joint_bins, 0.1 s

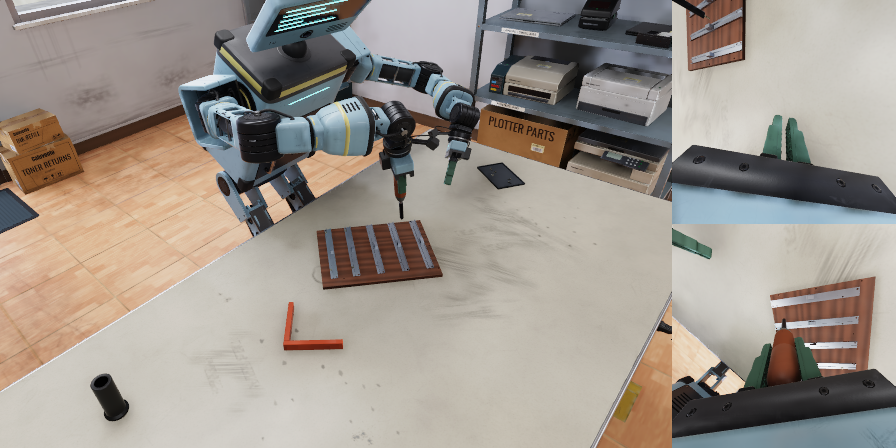R joints 130 23 -98 86 113 -77 8, 531 -45 192, -11 25 -96, 78 -58 -24, 31. L joints 82 61 -63 104 95 -61 65, 508 245 53, 14 -55 -82, -50 68 -54, 8. Torso joints 376. Base. Camera 1162 -928 851, -57 58 -59, 74 67 -5

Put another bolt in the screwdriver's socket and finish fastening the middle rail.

131 132 123 127 130 126 135 0 131 127 128 123 126 121 100 18 128 128 128 128
